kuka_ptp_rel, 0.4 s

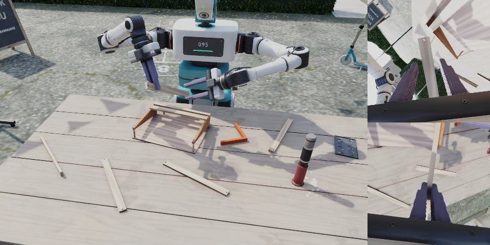R joints 99 43 -67 93 -84 90 69, 541 -152 315, 32 36 -88, 22 87 43, 9. L joints 98 42 -101 102 -25 47 162, 406 -38 232, -22 -87 -44, 63 22 -74, 48. Torso joints 285. Base. Camera 1597 128 875, -82 -13 -56, -16 99 0

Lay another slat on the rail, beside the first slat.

R: PTP_REL {A1 0.00, A2 -0.04, A3 -0.02, A4 -0.06, A5 -0.01, A6 0.00, A7 -0.02}
R: GRIP(0.5)
L: PTP_REL {A1 1.25, A2 -2.27, A3 -2.95, A4 0.50, A5 2.66, A6 -3.46, A7 -1.02}
